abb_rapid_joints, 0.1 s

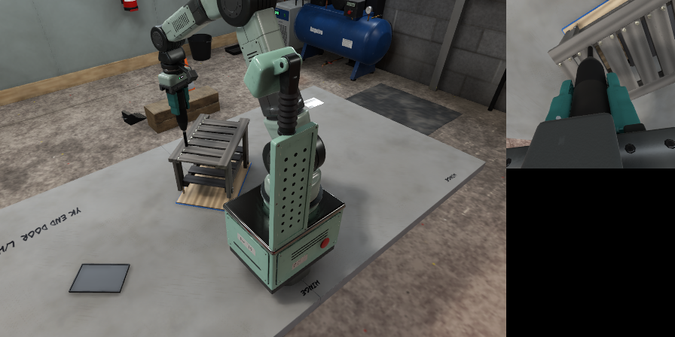R joints -3 19 8 102 -3 60 -8, 446 44 1116, -1 0 -100, 34 -94 0, 37. Camera -491 473 1644, 63 -48 -61, -62 -79 -2
MoveAbsJ [-3.4,19.4,7.5,101.5,-3.0,59.6,-7.7], vmax, fine, tool0;
g_MoveTo 37.1;

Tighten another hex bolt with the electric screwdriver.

MoveAbsJ [-3.4,19.6,7.5,102.0,-3.1,58.9,-7.6], vmax, fine, tool0;
g_MoveTo 27.2;
